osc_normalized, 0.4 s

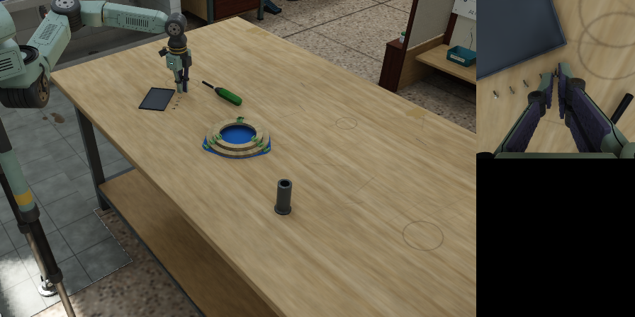R 766 26 33, 0 0 -100, 95 32 0, 6. Base. Camera -43 -1311 927, 49 61 -62, 78 -63 0

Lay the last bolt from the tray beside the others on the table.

[0.035, -0.002, -0.077, -0.011, 0.000, 0.363, 1.00, 0.000, 0.000, 0.000]
